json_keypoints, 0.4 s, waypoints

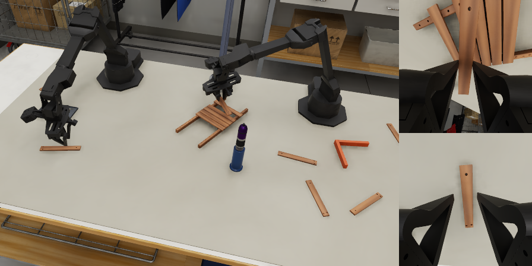R 542 -479 43, 0 0 -100, 97 26 0, 36. L 207 33 91, -28 -3 -96, 60 -78 -15, 20. Camera 1261 138 887, -72 -12 -69, -21 98 4
{"right": {"points": [541.5, -478.7, 162.9, 514.7, -486.2, 42.9, 568.3, -471.8, 42.9]}, "left": {"points": [240.3, 36.7, 206.0, 218.7, 17.9, 87.8, 194.9, 48.8, 93.8]}}

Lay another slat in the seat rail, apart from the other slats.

{"right": {"points": [541.4, -478.8, 162.8, 514.6, -486.3, 42.8, 568.2, -471.8, 42.8]}, "left": {"points": [213.1, 36.5, 200.7, 211.9, 28.6, 79.7, 185.1, 51.2, 83.6]}}
